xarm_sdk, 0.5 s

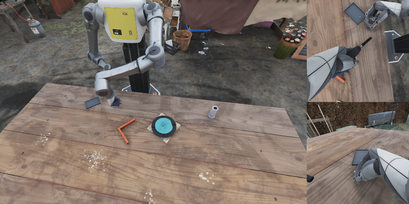R 483 -124 17, 56 33 -76, 49 -87 -1, 0, tips 19 45 122, 20 56 124, 7 48 68, -11 47 60. L 570 84 125, -49 61 -62, -16 64 75, 0, tips 24 -80 122, 25 -82 100, 6 -52 84, -12 -40 78. Base. Camera 1152 410 870, -62 -12 -78, -16 99 -2
right.set_servo_cartesian([483.1, -124.5, 16.6, -179.0, -40.8, 29.0])
right.set_gripper_position(0)
right.move_thumb(18.8, 45.2, 122.4)
right.move_index(19.5, 56.5, 123.7)
right.move_middle(6.5, 48.3, 67.7)
right.move_ring(-10.8, 47.1, 60.2)
left.set_servo_cartesian([570.0, 84.3, 124.5, 129.4, -12.3, -151.1])
left.set_gripper_position(0)
left.move_thumb(24.5, -80.1, 122.0)
left.move_index(25.2, -82.3, 100.3)
left.move_middle(6.0, -52.0, 83.6)
left.move_ring(-12.0, -39.9, 78.0)
base.move(0.0, 0.0, 0.0)

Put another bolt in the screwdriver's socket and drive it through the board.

right.set_servo_cartesian([482.1, -125.3, 10.1, -179.1, -44.5, 28.6])
right.move_thumb(19.7, 51.9, 119.7)
right.move_index(20.7, 52.3, 121.9)
right.move_middle(7.0, 48.3, 68.1)
right.move_ring(-10.7, 47.1, 60.2)
left.set_servo_cartesian([578.5, 12.8, 58.7, 130.0, -13.6, -150.7])
left.move_thumb(28.1, -95.8, 109.2)
left.move_index(24.6, -76.9, 99.0)
left.move_middle(5.8, -51.2, 78.8)
left.move_ring(-12.5, -41.7, 72.6)
base.move(0.0, -0.1, 0.0)
